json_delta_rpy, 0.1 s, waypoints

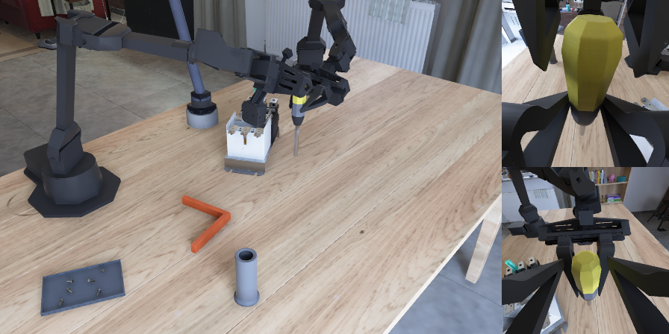R 420 -54 259, 0 87 -49, 100 -1 -2, 52. L 420 -53 204, 0 -87 -50, -100 -1 2, 30. Camera 1019 -832 664, -59 60 -54, 72 69 -1

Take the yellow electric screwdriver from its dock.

{"right": {"position": {"x": -0.1, "y": -7.0, "z": 5.0}, "rotation": {"roll": -0.5, "pitch": 0.2, "yaw": -0.1}}, "left": {"position": {"x": -0.3, "y": 0.1, "z": -0.2}, "rotation": {"roll": -0.5, "pitch": 0.2, "yaw": 0.1}, "grip": 0.31}}
